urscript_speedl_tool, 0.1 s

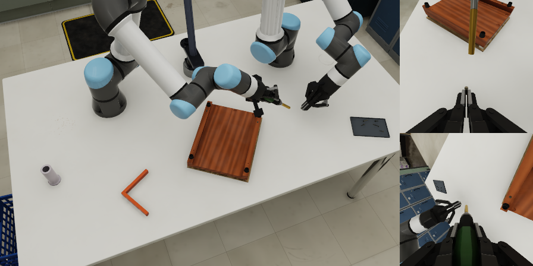R 265 1019 829, 66 71 25, -75 64 17, 28. L 440 1135 886, -53 82 -20, -37 -1 93, 2. Camera 1228, 0 83 55, 100 0 0

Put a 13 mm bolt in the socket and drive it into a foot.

speedl(in_tool([0.000, 0.000, 0.000, 0.00, 0.00, 0.00]), a=5) # right
rq_move(255) # right
speedl(in_tool([0.066, 0.017, 0.052, 0.00, 0.03, 0.04]), a=5) # left
rq_move(254) # left
